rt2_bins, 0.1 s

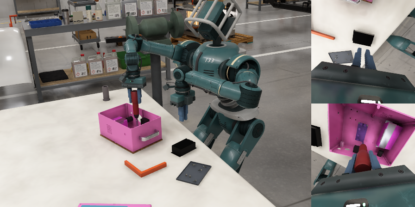R 472 -77 191, 1 3 -100, 64 -77 -2, 34. L 372 188 167, 0 0 -100, -98 -19 1, 12. Base. Camera 1201 1392 833, -46 -80 -38, -86 51 -5

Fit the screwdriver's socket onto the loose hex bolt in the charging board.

0 128 129 128 128 128 119 254 128 128 128 128 128 128 227 128 128 128
